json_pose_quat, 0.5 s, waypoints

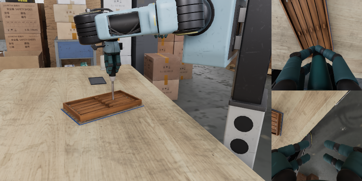R 395 -341 278, 0 0 -100, 1 -100 0, 30, tips 19 -23 109, 19 23 109, -19 23 109, -19 -23 109. L 460 34 164, -3 -1 -100, 79 -61 -2, 0, tips 22 3 129, 19 -8 132, -19 1 128, -19 10 133. Base. Camera -132 851 411, 47 -82 -32, -86 -50 2
{"right": {"position": [0.395, -0.341, 0.278], "rotation": [0.001, 1.000, 0.003, 0.000], "gripper": 0.030, "thumb": [0.019, -0.023, 0.109], "index": [0.019, 0.023, 0.109], "middle": [-0.019, 0.023, 0.109], "ring": [-0.019, -0.023, 0.109]}, "left": {"position": [0.460, 0.034, 0.164], "rotation": [0.001, -0.897, -0.442, 0.017], "gripper": 0.000, "thumb": [0.022, 0.003, 0.129], "index": [0.019, -0.008, 0.132], "middle": [-0.019, 0.001, 0.128], "ring": [-0.019, 0.010, 0.133]}, "base": [0.000, 0.000, 0.000]}

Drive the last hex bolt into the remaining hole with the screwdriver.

{"right": {"rotation": [0.001, 1.000, 0.003, -0.001]}, "left": {"position": [0.463, 0.035, 0.163], "rotation": [0.005, -0.997, -0.072, 0.019], "thumb": [0.019, -0.004, 0.125], "index": [0.019, 0.012, 0.122], "middle": [-0.019, 0.011, 0.123], "ring": [-0.019, -0.013, 0.121]}}
